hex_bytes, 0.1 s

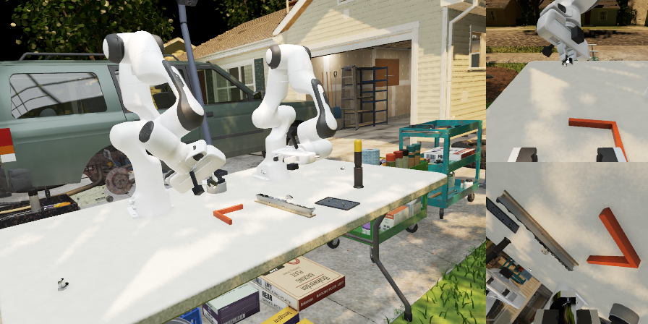R -129 270 1116, 57 69 44, -81 54 20, 11. L 131 251 1321, -79 0 -62, -62 0 79, 42. Camera 447, -1 19 98, 100 8 0

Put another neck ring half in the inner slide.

78E74B8CE8AC78471FE618008008008008008007AC
